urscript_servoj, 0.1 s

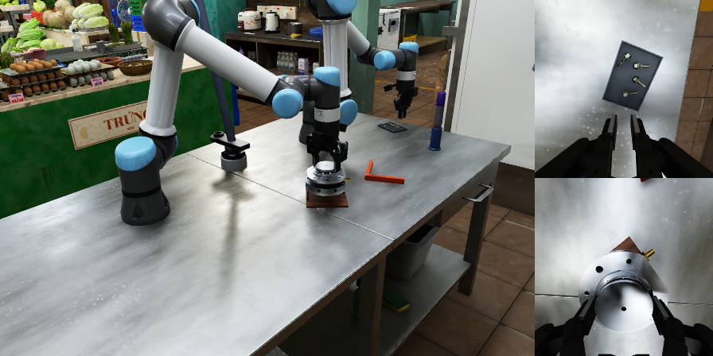R joints 37 17 105 123 90 123, 424 25 121, 0 0 -100, 100 7 0, 69. L joints -75 -4 135 132 90 -75, 287 739 86, 0 0 -100, 0 100 0, 19. Camera 1184 -959 673, -65 62 -43, 70 71 -4
servoj([0.6469, 0.2984, 1.8374, 2.1480, 1.5645, 2.1484]) # right
rq_move(50) # right
servoj([-1.3045, -0.0617, 2.3593, 2.2966, 1.5710, -1.3013]) # left
rq_move(198) # left

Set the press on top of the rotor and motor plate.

servoj([0.6466, 0.3023, 1.8410, 2.1555, 1.5640, 2.1480]) # right
rq_move(79) # right
